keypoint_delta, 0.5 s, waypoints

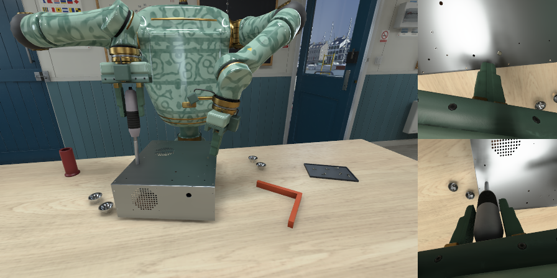R -202 111 506, 1 100 -9, 100 0 7, 36. L 12 222 498, -20 98 8, 36 0 93, 0. Base. Camera 364, 0 35 94, 100 1 0

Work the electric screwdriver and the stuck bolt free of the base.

R497500499503500494501500506 L500500500502500504498500496 B500500500
